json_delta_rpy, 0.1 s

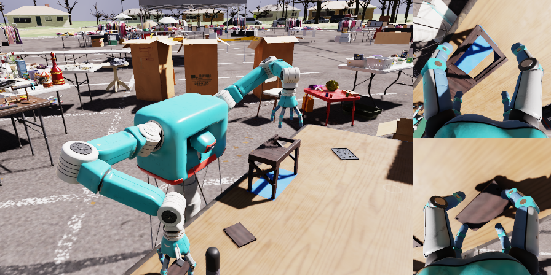R 364 -476 39, -1 0 -100, -99 -11 1, 80, tips 0 -46 123, 50 0 124, 0 47 123, -50 0 124. L 385 291 280, 0 0 -100, 2 100 0, 124, tips 0 69 123, 69 0 123, 0 -69 123, -69 0 123. Base. Camera 825 -938 722, -55 75 -38, 81 58 -2

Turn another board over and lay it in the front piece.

{"right": {"position": {"x": 0.6, "y": 5.5, "z": 5.2}, "rotation": {"roll": 0.0, "pitch": 0.0, "yaw": 1.2}, "grip": 0.64}, "left": {"position": {"x": 0.4, "y": -5.2, "z": 4.1}, "rotation": {"roll": -0.2, "pitch": 0.1, "yaw": 0.0}}}
